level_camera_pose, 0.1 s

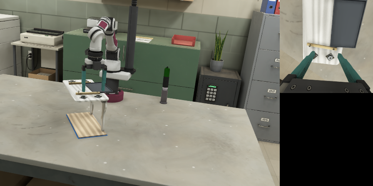R -173 444 1327, -1 100 0, 90 1 43, 80. Camera 669, 3 32 95, 100 -9 0
R457611582499600500590501543080

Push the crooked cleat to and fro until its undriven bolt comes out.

R451611591497600500595503530080
